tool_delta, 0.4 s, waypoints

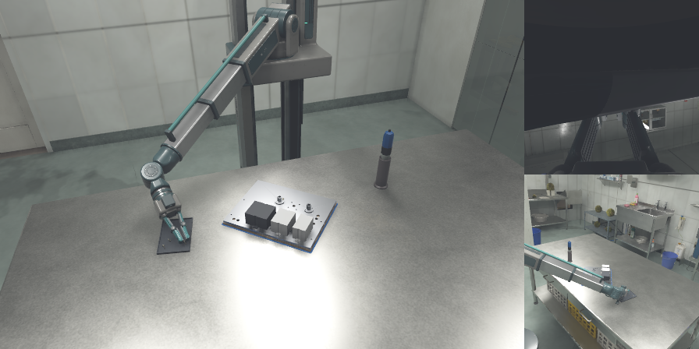R -268 811 865, 47 47 -75, 85 0 53, 7. Base. Camera 831, -2 57 82, 100 4 0

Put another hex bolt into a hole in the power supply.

R490501496500500498499
